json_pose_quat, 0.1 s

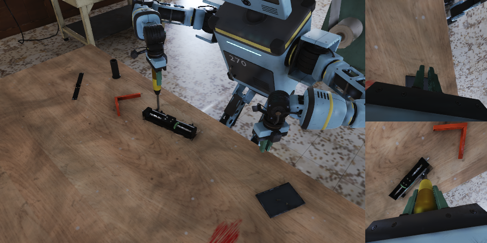R 458 -226 202, 0 0 -100, -35 -94 0, 35. L 399 292 121, 0 0 -100, -87 50 0, 11. Base. Camera 1092 535 879, -53 -50 -68, -70 72 1
{"right": {"position": [0.458, -0.226, 0.202], "rotation": [0.001, -0.984, 0.176, 0.000], "gripper": 0.035}, "left": {"position": [0.399, 0.292, 0.121], "rotation": [0.001, 0.500, -0.866, -0.001], "gripper": 0.011}, "base": [0.000, 0.000, 0.000]}

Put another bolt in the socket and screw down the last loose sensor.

{"right": {"position": [0.460, -0.228, 0.199], "gripper": 0.025}, "left": {"position": [0.398, 0.292, 0.121]}}
